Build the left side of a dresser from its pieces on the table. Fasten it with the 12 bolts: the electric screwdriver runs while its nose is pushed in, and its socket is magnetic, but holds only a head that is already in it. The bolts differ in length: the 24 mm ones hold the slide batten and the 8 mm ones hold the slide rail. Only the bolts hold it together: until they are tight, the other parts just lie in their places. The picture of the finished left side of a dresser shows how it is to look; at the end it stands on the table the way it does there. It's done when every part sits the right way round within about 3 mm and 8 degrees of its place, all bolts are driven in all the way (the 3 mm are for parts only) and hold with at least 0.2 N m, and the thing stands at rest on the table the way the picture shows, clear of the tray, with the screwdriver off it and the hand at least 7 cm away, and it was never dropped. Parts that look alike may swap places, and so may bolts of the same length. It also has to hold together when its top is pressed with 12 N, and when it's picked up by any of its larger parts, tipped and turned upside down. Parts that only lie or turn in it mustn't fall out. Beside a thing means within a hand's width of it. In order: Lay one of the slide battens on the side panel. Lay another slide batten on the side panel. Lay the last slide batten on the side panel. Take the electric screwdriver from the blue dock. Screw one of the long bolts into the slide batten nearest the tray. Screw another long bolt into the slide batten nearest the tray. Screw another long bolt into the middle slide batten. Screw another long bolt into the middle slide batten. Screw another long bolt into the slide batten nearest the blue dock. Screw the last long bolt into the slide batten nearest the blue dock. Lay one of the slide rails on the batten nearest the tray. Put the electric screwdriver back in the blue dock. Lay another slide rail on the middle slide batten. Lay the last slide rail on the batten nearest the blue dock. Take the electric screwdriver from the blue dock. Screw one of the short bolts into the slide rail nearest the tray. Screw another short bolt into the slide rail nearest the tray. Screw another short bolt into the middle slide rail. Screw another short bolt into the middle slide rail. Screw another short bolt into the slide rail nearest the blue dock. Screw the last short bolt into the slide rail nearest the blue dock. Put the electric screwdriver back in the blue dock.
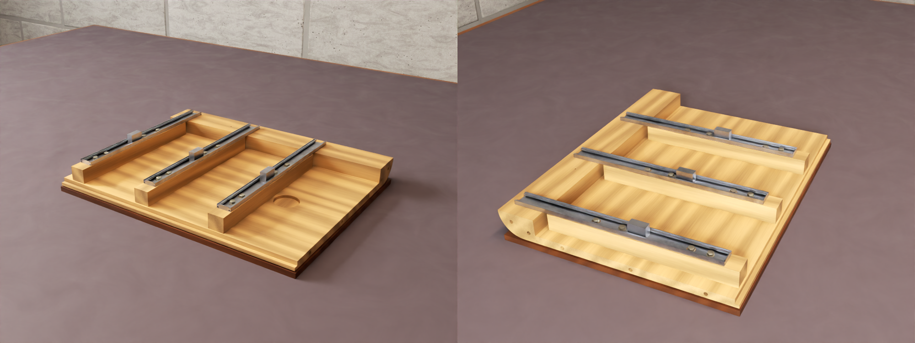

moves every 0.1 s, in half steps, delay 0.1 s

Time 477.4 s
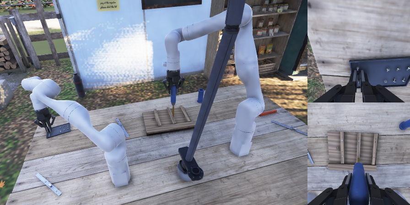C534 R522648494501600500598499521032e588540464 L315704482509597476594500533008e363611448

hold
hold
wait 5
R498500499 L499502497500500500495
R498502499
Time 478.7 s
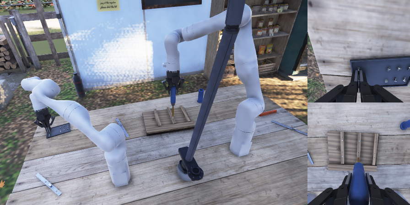C534 R521649494501600500598499521032e587540465 L314704482509597476594500533002e363611448

R500502500 L501498503
R500500500 L501490503
L501476503
L498460499
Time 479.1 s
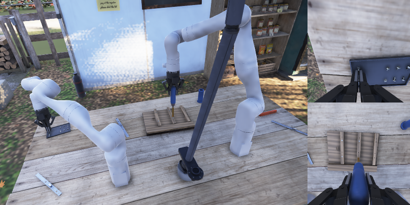C534 R521650494501600500598499521032e587540465 L315702482509597476594500533002e363610448

L498458499
L501472498
L503484499
hold
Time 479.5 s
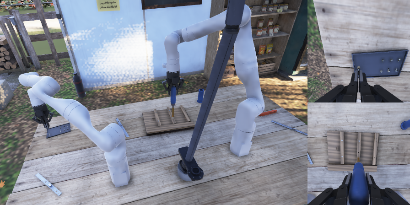C534 R521650494501600500598499521032e587540465 L315696482509597476594500533002e364607447

hold
hold
hold
hold
